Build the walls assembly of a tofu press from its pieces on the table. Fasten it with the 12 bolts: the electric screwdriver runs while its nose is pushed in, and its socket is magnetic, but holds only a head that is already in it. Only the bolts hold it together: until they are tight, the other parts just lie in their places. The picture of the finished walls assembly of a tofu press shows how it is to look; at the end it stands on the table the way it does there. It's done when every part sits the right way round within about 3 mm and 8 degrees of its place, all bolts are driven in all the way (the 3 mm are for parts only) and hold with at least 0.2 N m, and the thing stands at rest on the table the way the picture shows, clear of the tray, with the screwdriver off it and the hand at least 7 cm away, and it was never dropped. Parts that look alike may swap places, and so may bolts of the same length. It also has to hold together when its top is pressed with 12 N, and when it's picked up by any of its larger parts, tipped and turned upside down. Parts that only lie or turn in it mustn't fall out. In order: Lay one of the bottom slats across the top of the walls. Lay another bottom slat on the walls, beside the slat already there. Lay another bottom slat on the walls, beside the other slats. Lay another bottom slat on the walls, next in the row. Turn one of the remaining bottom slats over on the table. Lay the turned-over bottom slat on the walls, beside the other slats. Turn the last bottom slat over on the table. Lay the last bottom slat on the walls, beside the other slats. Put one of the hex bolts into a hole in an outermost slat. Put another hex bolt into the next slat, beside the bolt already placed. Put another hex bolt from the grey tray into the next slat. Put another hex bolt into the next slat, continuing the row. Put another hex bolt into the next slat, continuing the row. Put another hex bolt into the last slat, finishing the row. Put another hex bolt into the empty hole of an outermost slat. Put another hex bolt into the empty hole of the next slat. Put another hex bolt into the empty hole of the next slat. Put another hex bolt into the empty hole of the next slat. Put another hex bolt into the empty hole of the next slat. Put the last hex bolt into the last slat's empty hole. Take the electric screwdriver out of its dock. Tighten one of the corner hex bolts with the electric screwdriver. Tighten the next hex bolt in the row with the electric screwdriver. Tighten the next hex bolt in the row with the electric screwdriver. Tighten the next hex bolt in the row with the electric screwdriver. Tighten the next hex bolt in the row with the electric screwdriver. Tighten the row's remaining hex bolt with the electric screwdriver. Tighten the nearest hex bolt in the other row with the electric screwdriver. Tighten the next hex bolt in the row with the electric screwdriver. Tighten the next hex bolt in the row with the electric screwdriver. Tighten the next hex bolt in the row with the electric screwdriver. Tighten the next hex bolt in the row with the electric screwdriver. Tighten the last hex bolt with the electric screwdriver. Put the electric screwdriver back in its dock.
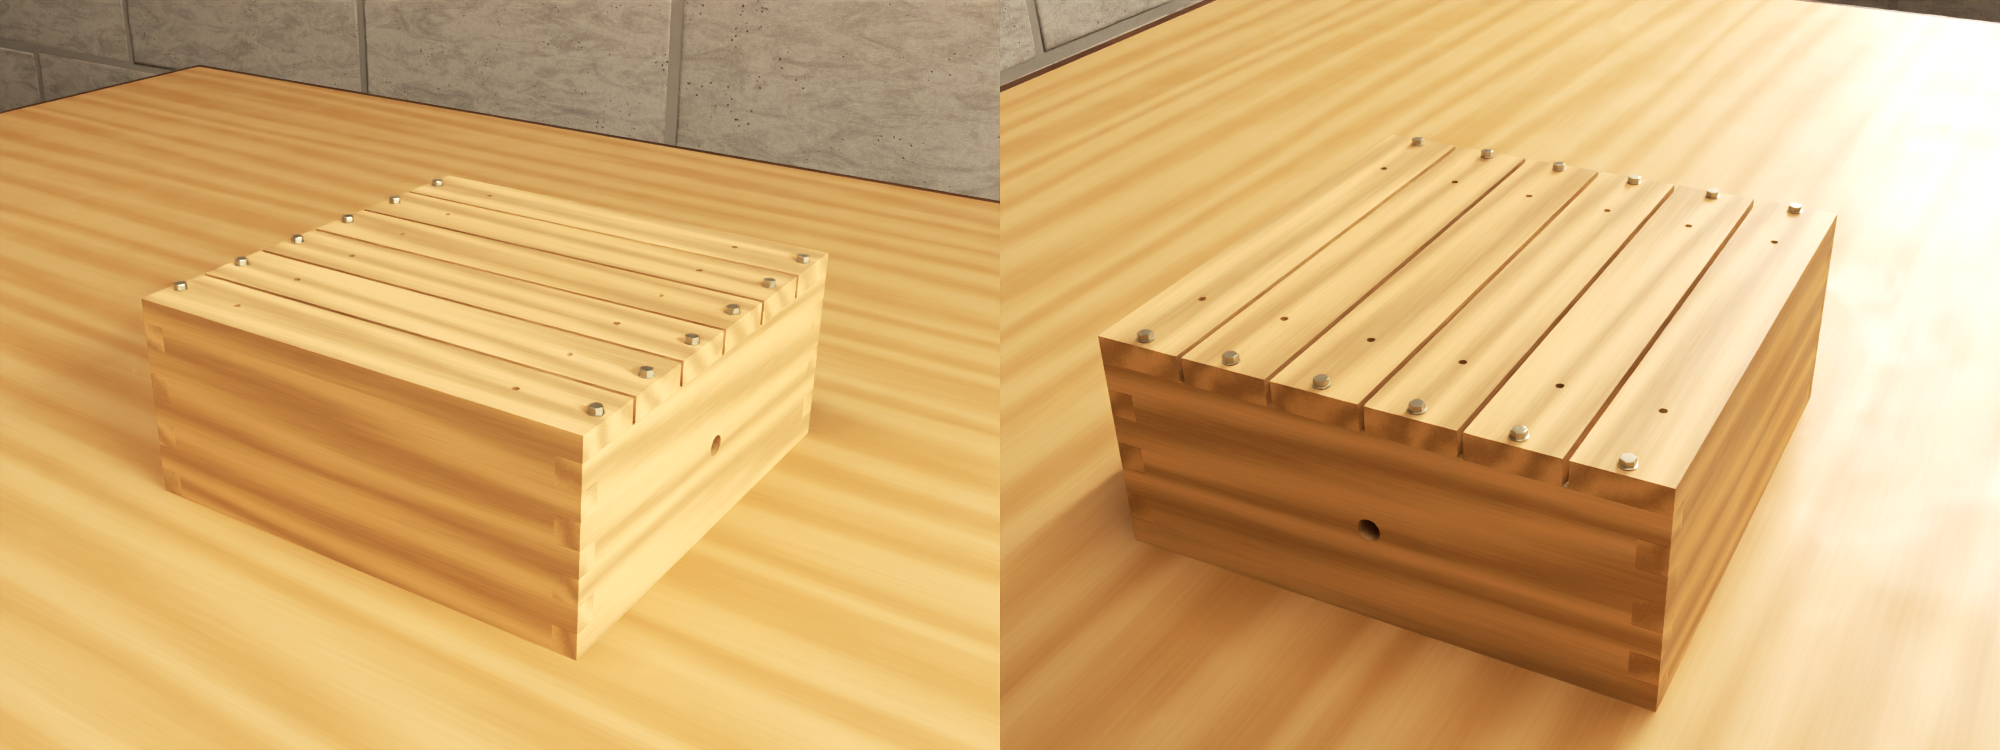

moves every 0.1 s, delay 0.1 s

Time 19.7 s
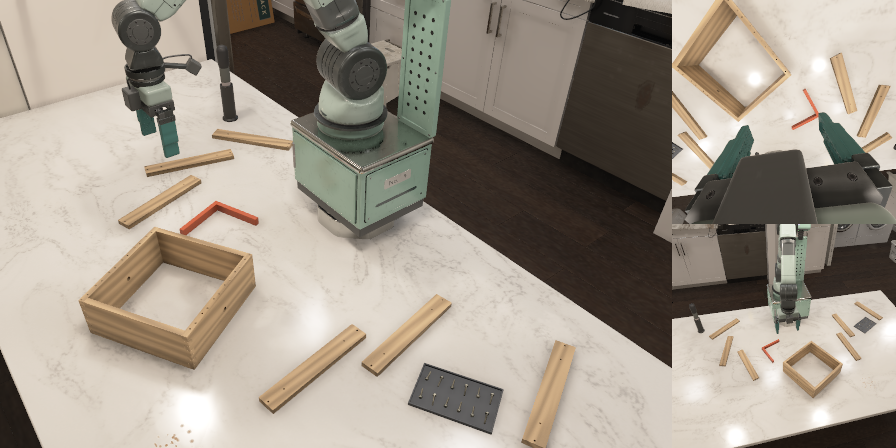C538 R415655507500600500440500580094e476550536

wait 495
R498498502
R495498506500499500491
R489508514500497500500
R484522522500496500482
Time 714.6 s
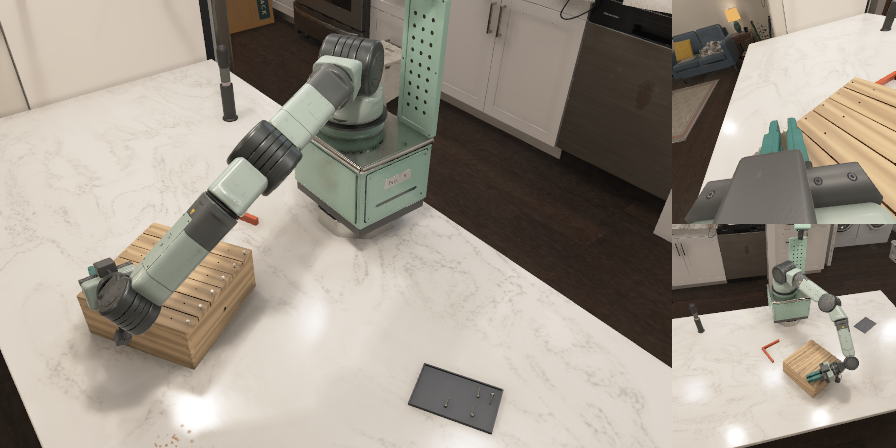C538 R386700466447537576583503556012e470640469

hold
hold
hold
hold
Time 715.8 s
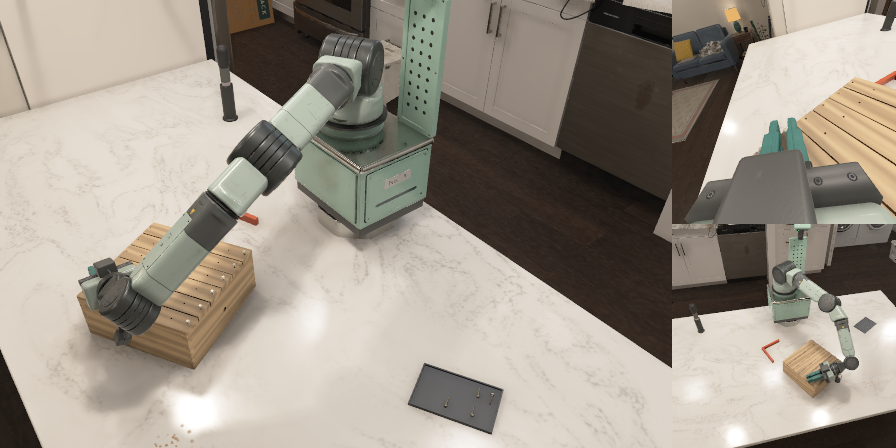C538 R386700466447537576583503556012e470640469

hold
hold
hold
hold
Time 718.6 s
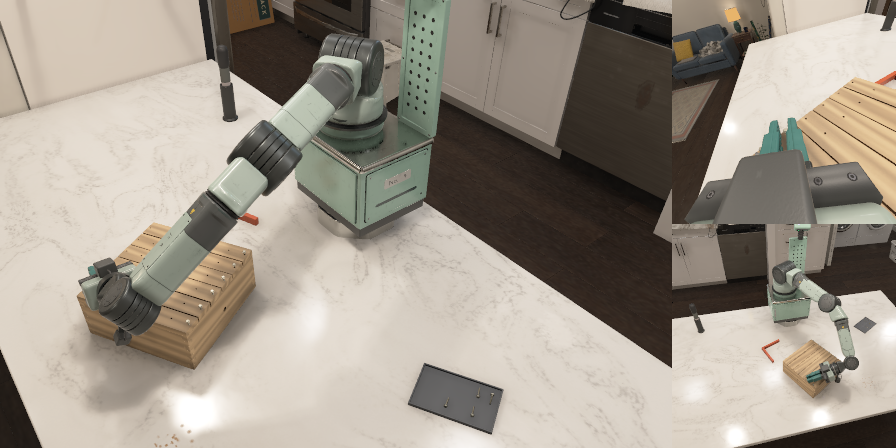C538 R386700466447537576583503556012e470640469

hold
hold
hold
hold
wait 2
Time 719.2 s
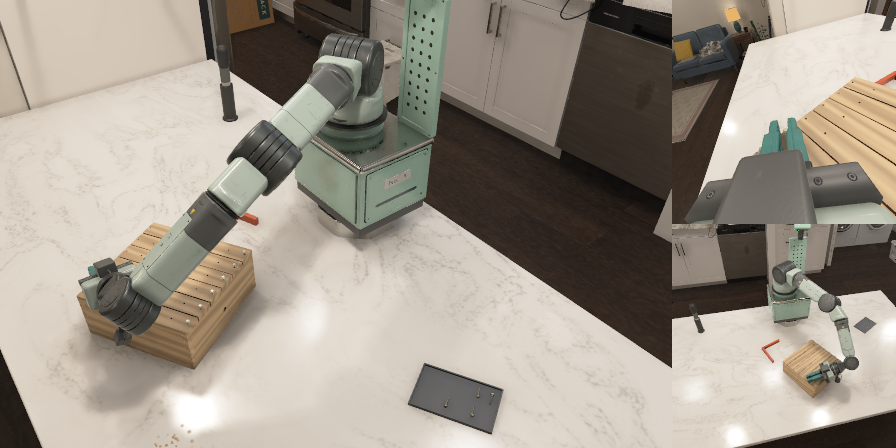C538 R386700466447537576583503556012e470640469

hold
hold
hold
hold
hold
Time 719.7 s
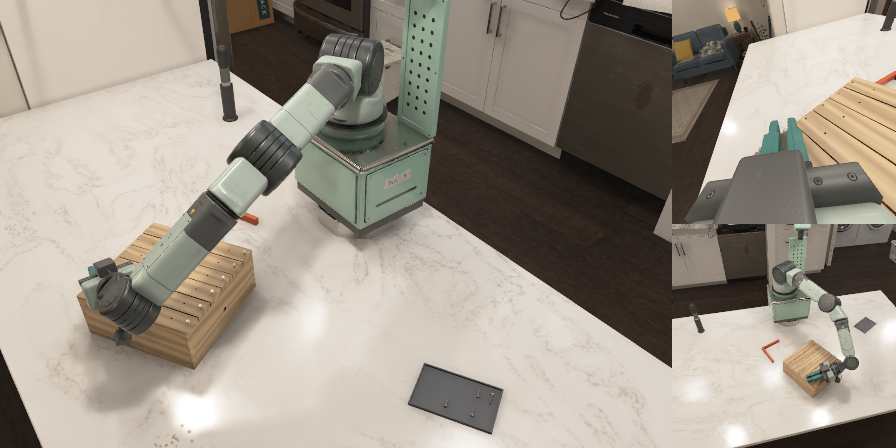C538 R386700466447537576583503556012e470640469

hold
hold
hold
hold
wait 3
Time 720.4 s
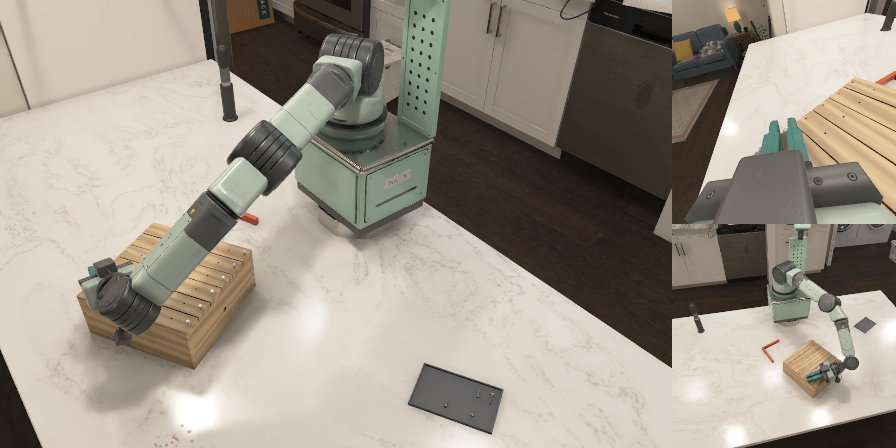C538 R386700466447537576583503556012e470640469

hold
hold
hold
hold
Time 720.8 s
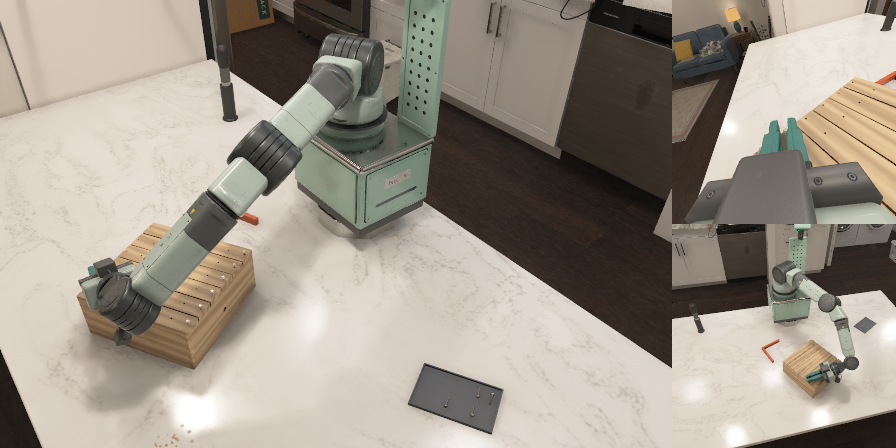C538 R386700466447537576583503556012e470640469

hold
hold
hold
hold
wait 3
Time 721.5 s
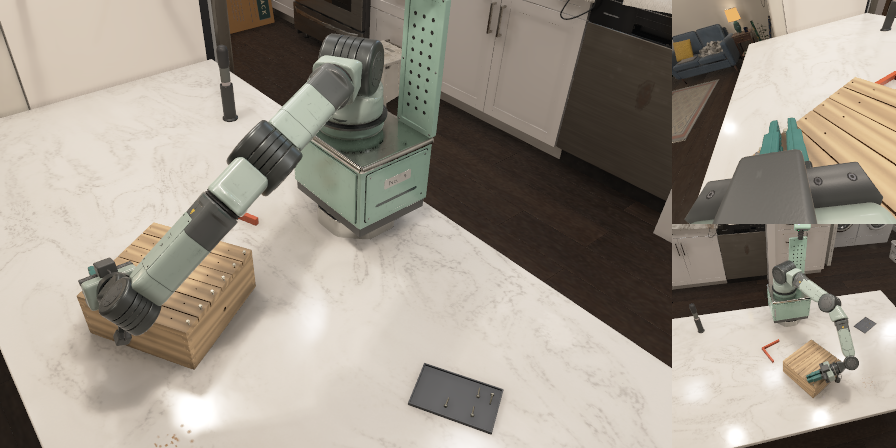C538 R386700466447537576583503556012e470640469

hold
hold
hold
hold
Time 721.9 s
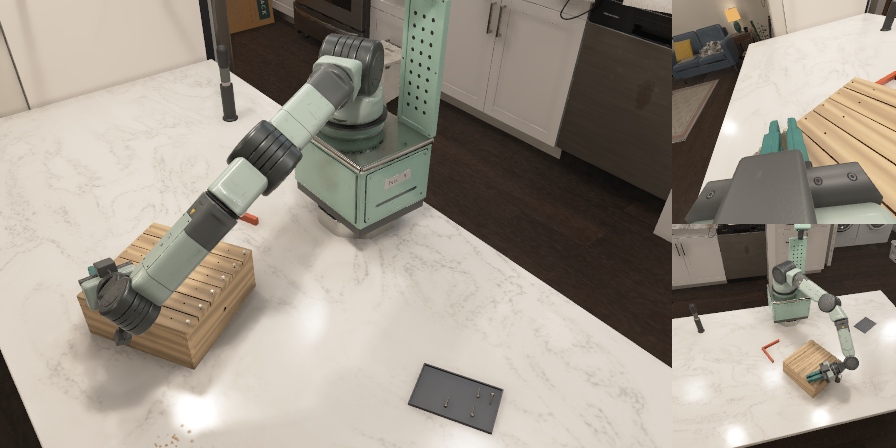C538 R386700466447537576583503556012e470640469

hold
hold
hold
hold
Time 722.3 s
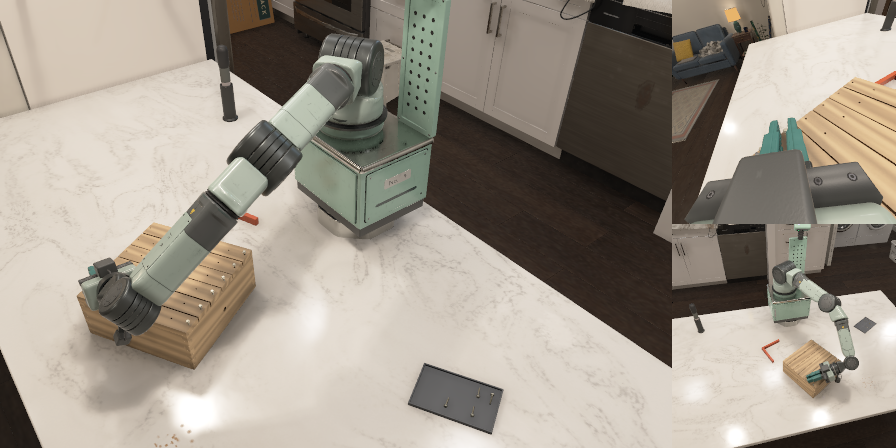C538 R386700466447537576583503556012e470640469

hold
hold
hold
hold
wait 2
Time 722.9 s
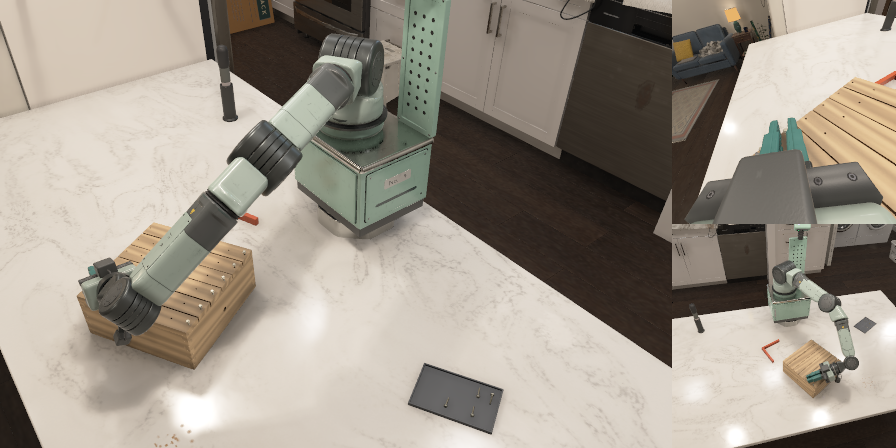C538 R386700466447537576583503556012e470640469

hold
hold
hold
hold
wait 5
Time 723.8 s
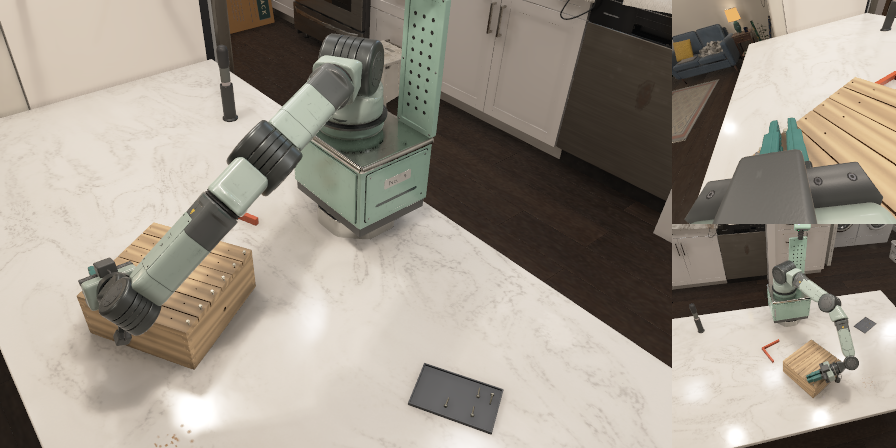C538 R386700466447537576583503556012e470640469

hold
hold
hold
hold
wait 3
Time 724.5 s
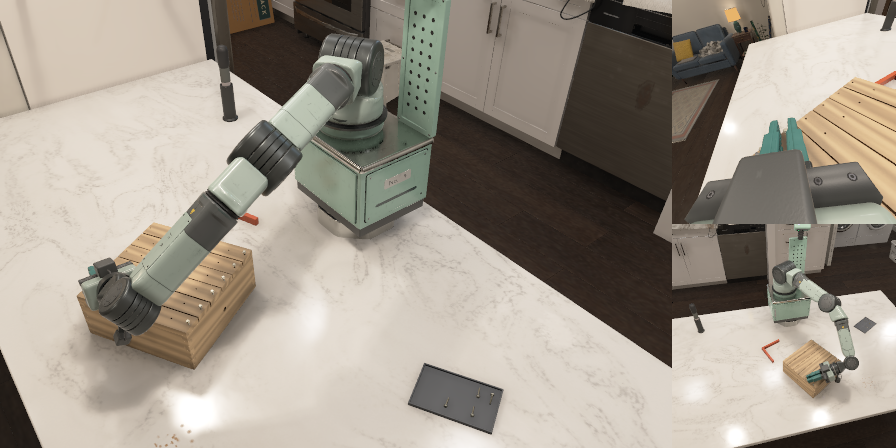C538 R386700466447537576583503556012e470640469

hold
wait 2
R500499500
R502494497499499499500
R506489491499498498500
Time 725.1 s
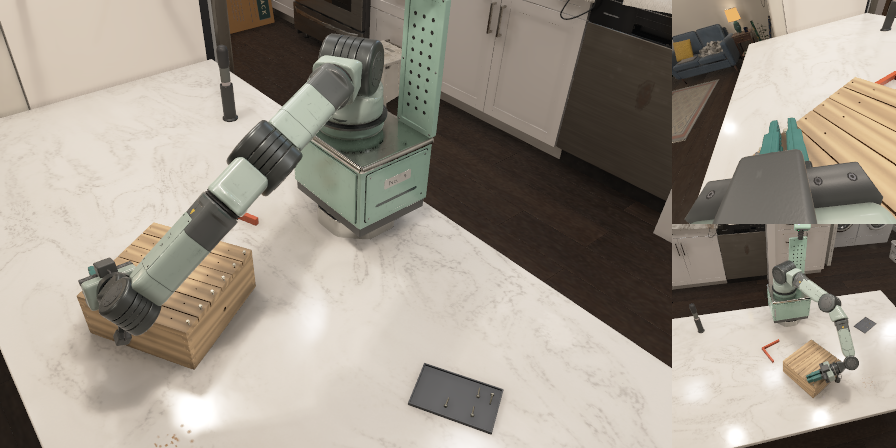C538 R386700466447537576583502556012e471638469

R514489480498495495500
R523493471497491492500
R531495465496489491500
R536496462496488489500
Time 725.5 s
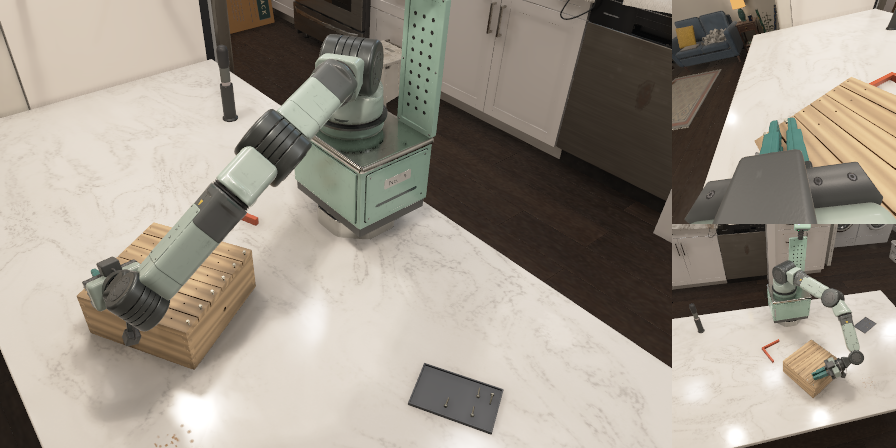C538 R391696458444543571578499562012e476632466

R538498462496487488500
R539499463496487488500
R541499465496487489500
R541498468497487489500
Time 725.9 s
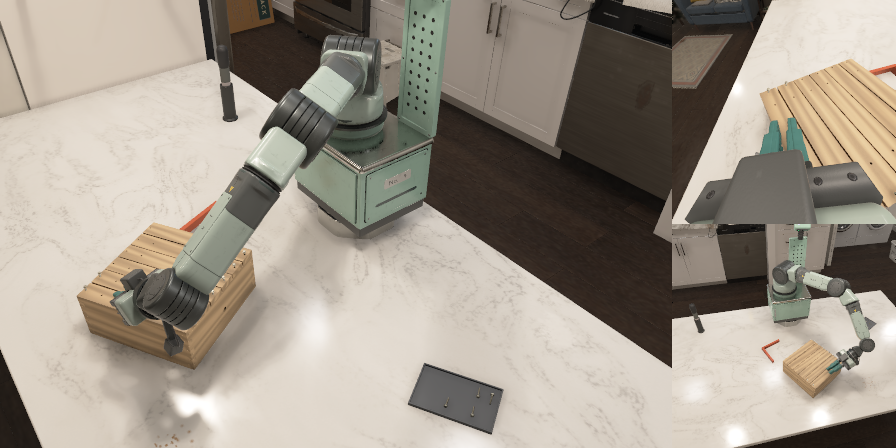C538 R407695442440556557564491576012e487621464

R544498468497486489500
R546498469497486490500
R548498470498485490500
R550498470498484491500
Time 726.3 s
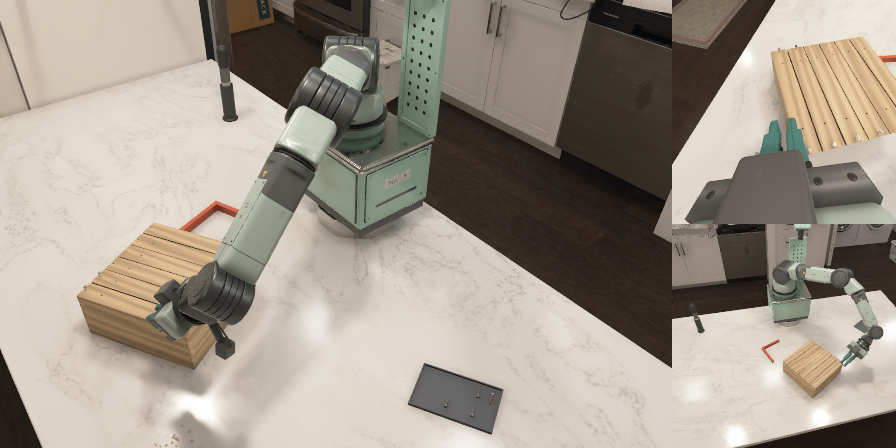C538 R425694428439568542546487588012e497612463

R549498473497485492500
R550498474497484492500
R551499477497484493500
R551499479497483494500
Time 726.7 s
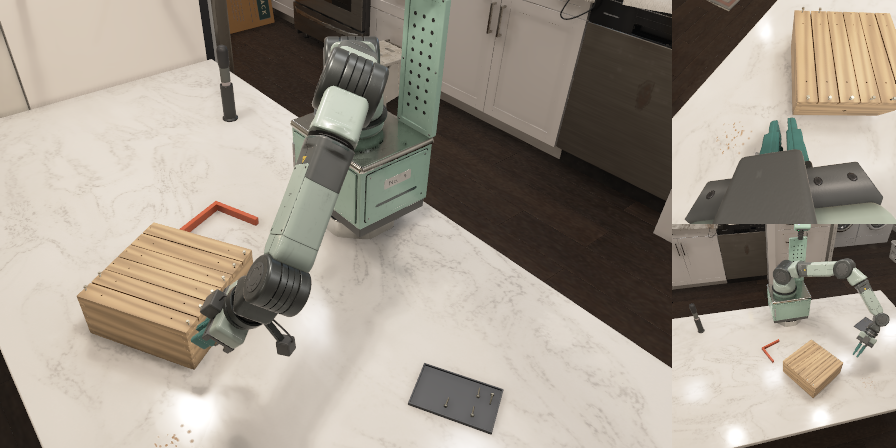C538 R446693416440576525522486597012e507604465

R551499481496483494500
R551499483496483495500
R553502485496483496500
R549504487496484497500e518489507
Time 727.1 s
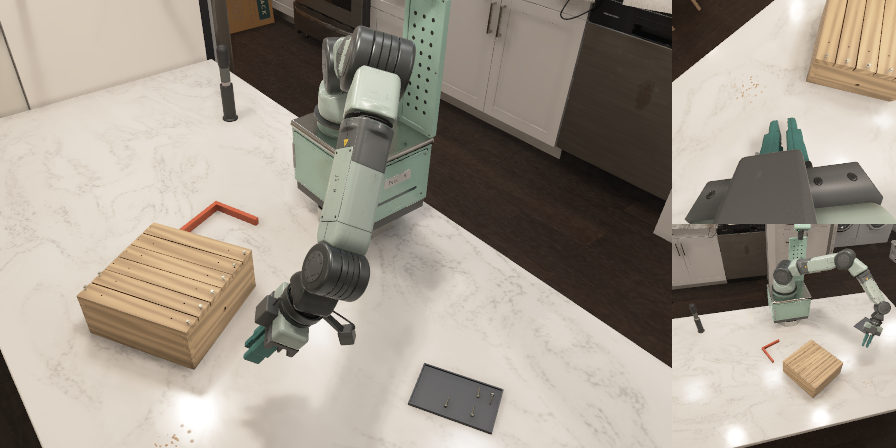C538 R471693406443582503493491599012e520596469

R532503492498490498500e500492504
Re483495500
Re475497499
Re473498499
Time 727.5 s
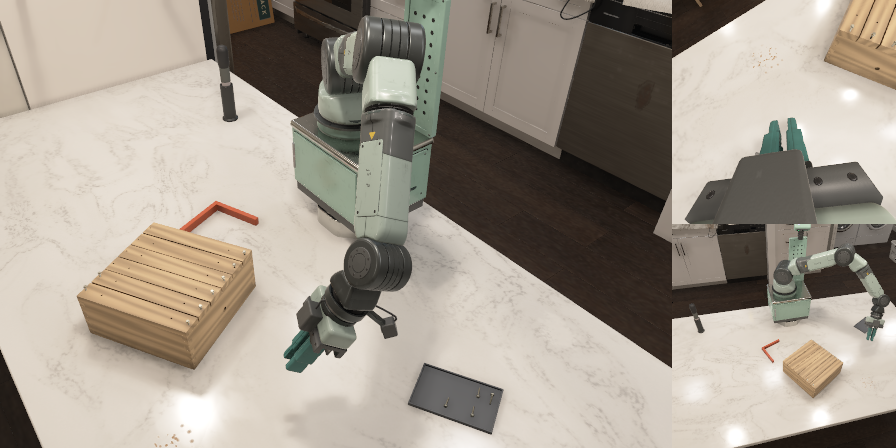C538 R482694403445583494481494598012e516593470

Re473500499
Re473501499
Re472503499
R500501500e472505499
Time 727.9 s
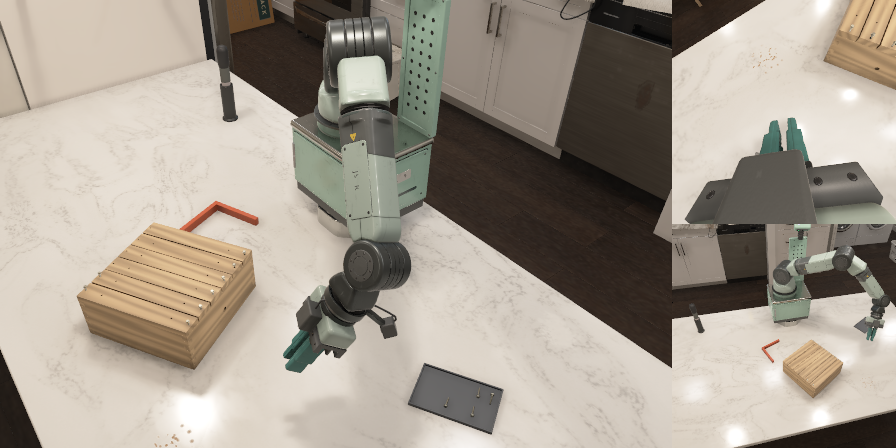C538 R482694403445583494481494598012e508593469

Re472507499
Re472509499
Re472510500
Re472512500
